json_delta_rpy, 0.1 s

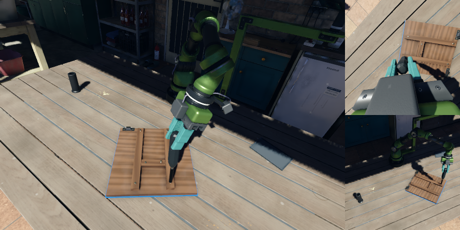R 485 260 231, 31 -19 -93, -53 -85 0, 29. Camera 792 431 593, -67 -40 -62, -57 82 8

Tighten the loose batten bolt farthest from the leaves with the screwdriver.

{"arm": {"position": {"x": 0.3, "y": 0.0, "z": -1.9}, "grip": 0.00}}
